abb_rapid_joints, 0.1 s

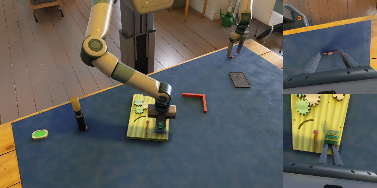R joints 66 36 -98 81 -107 66 -97, 625 -256 796, 0 0 -100, 55 84 0, 17. L joints 12 88 -66 112 61 -42 35, 287 562 796, 0 0 -100, 2 100 0, 82. Torso joints 842. Base. Camera 1210 -671 1736, -64 34 -69, 47 88 0
T_ROB_R: MoveAbsJ [65.7,36.4,-97.6,80.5,-107.1,65.6,-97.2], vmax, fine, tool0;
T_ROB_R: g_MoveTo 16.8;
T_ROB_L: MoveAbsJ [11.6,87.8,-65.5,111.7,60.7,-42.4,35.4], vmax, fine, tool0;
T_ROB_L: g_MoveTo 82.5;
Set_torso [842.4];
Set_base [0.0,0.0,0.0];

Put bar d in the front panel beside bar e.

T_ROB_R: g_MoveTo 0.0;
T_ROB_L: MoveAbsJ [11.4,87.5,-65.6,111.3,60.5,-42.2,35.6], vmax, fine, tool0;
Set_base [0.1,0.0,0.0];
